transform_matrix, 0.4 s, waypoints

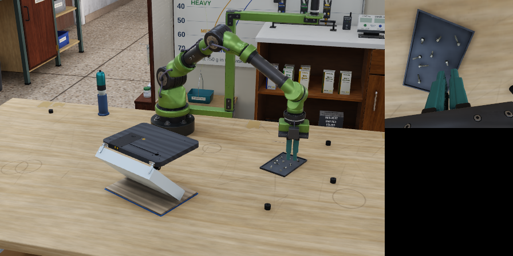R 215 474 48, 1 0 -100, -9 100 0, 9. Camera 1824 575 840, -88 -24 -40, -26 97 -1
matrix: -0.995 -0.094 0.015 0.215 -0.094 0.996 0.002 0.474 -0.015 0.000 -1.000 0.048; gripper: 0.009

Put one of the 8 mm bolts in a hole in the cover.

matrix: -0.990 -0.143 0.015 0.188 -0.143 0.990 0.002 0.470 -0.015 0.000 -1.000 0.017; gripper: 0.010
